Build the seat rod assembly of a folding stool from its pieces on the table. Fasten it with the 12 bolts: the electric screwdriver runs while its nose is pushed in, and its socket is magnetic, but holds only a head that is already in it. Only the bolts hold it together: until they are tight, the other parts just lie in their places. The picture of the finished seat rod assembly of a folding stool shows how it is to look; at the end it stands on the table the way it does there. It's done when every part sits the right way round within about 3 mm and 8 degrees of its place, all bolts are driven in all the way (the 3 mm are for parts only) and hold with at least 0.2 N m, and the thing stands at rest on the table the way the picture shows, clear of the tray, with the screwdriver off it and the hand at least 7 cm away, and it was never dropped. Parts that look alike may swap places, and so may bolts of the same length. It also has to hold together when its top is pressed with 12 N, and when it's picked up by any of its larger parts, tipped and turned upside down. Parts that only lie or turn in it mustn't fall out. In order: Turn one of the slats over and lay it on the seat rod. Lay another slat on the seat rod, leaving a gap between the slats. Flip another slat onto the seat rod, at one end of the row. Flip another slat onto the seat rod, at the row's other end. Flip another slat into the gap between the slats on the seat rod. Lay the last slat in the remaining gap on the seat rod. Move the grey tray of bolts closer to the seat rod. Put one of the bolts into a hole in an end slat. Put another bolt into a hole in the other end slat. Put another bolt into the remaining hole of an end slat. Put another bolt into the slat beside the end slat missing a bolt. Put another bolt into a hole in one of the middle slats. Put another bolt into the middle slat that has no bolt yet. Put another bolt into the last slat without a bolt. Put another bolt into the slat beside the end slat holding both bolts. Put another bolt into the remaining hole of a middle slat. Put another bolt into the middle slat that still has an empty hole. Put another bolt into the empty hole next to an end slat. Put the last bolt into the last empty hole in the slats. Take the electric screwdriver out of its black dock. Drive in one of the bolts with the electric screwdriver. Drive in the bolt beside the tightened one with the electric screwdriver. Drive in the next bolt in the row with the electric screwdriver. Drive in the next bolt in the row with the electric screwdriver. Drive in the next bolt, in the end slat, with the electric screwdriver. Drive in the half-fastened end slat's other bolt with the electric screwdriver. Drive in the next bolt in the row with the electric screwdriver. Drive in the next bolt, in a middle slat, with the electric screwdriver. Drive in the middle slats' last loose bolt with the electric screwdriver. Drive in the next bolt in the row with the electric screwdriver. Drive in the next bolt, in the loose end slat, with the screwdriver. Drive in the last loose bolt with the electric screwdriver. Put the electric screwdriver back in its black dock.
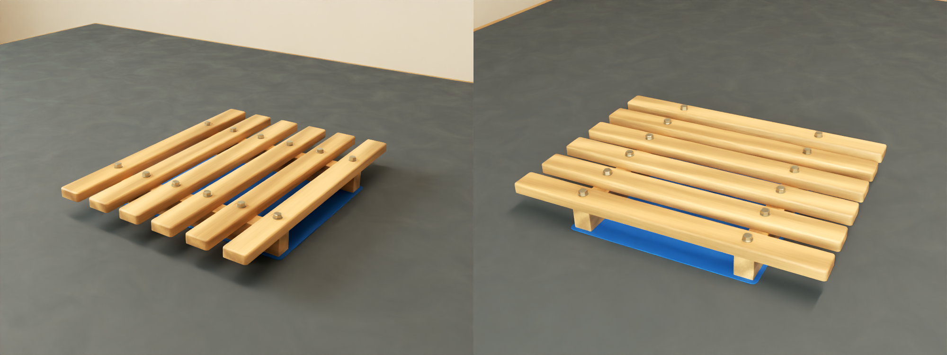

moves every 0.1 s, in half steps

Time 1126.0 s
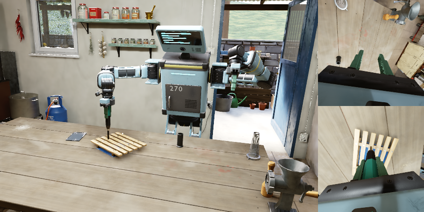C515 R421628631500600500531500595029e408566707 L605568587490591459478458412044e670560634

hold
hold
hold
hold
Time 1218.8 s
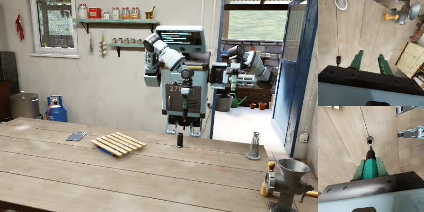C515 R546608630500600500531500595030e491509661 L605568587490591459478458412044e670560634

hold
R500498500
hold
hold
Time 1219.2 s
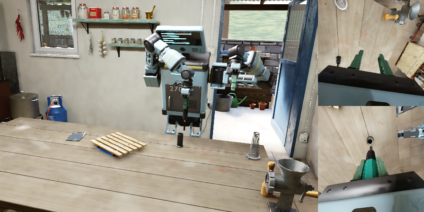C515 R546609630500600500531500595030e491509661 L605568587490591459478458412044e670561634

hold
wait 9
R494500503
R488504504
R482510505
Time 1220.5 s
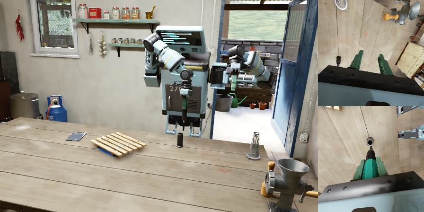C515 R544610630500600500531500595030e490509661 L605568587490591459478458412044e670561634

R477518506
R479532505e501502496
R486544504
R494552503e528514488
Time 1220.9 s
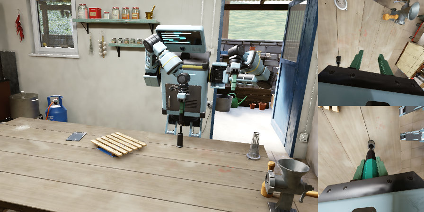C515 R540618631500600500531500595030e490510660 L605568587490591459478458412044e670560634

R499550504
R500526500
R500506500
hold
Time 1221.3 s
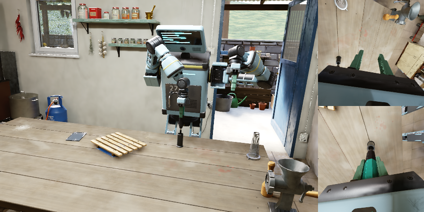C515 R540623631500600500531500595030e494513658 L605568587490591459478458412044e670560634

hold
hold
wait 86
R500502500500494500500
R500506500500484500500
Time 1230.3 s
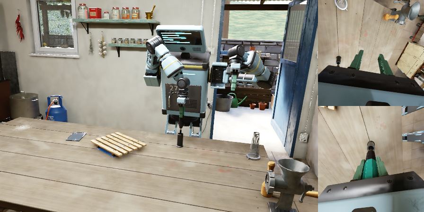C515 R540624631500600500529500596030e494513658 L605568587490591459478458412044e670560634

R500510500500476500500
R502512500500468500500
R500514500500464500500
R500514500500464500500
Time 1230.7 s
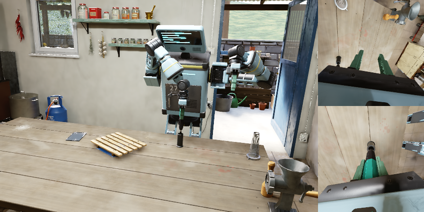C515 R540627631499600500506500600030e493516655 L605568587490591459478458412044e670560634

R500516502500466500500
R500516500500468500500
R500514500500474500500
R502512500500484500500
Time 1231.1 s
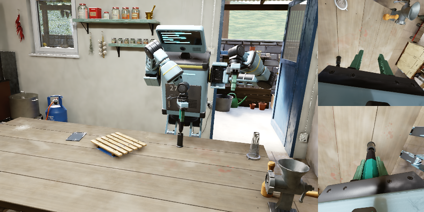C515 R540631631499600500482500598030e492520653 L605568587490591459478458412044e670560634

R502512500
R500512500500498500500e495516491
R500512500
R500512500e493516491
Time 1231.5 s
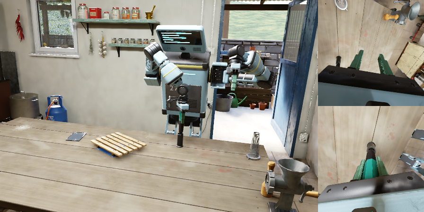C515 R540634631499600500479500598030e492523651 L605568587490591459478458412044e670560634

R500510500
R500508500
R500504500500500498500
hold
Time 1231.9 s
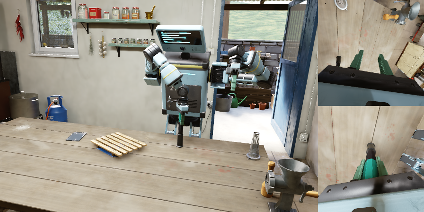C515 R540636632499600501479499598030e491525650 L605568587490591459478458412044e670560634

hold
hold
hold
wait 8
R502500500498500498521
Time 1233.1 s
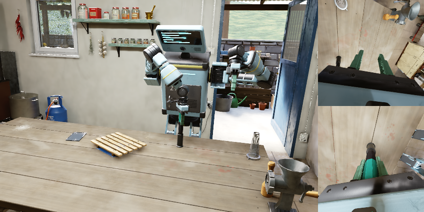C515 R540636632499600501479499598030e491525650 L605568587490591459478458412044e670560634

hold
hold
hold
R500496498
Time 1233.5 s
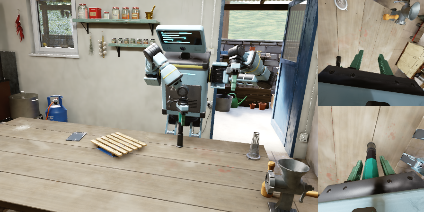C515 R540636631500600500479500598051e491524650 L605568587490591459478458412044e670560634

R500488498
R500474500
R498460502
R498448500
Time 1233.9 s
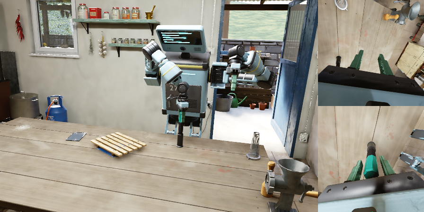C515 R540629631500600499479500598051e489521652 L605568587490591459478458412044e670560634

R498438500
R500432500
R502430500
R502434500
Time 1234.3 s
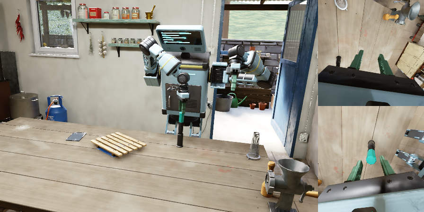C515 R540614631500600499479501598051e484514657 L605568587490591459478458412044e670560634

R502444500
R502460498
R500472498
R500482500
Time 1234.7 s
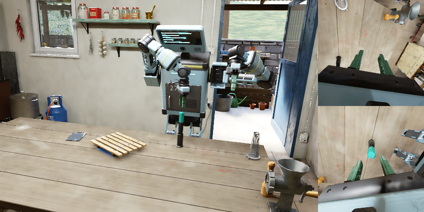C515 R540605631500600500479500598051e481510660 L605568587490591459478458412044e670560634

hold
hold
hold
hold
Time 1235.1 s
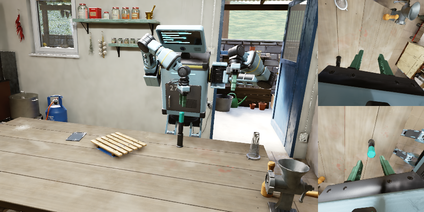C515 R540605631500600500479500598051e481510660 L605568587490591459478458412044e670560634

hold
hold
hold
hold
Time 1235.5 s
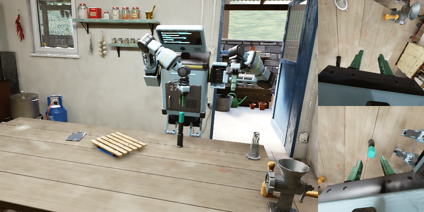C515 R540605631500600500479500598051e481510660 L605568587490591459478458412044e670560634

done
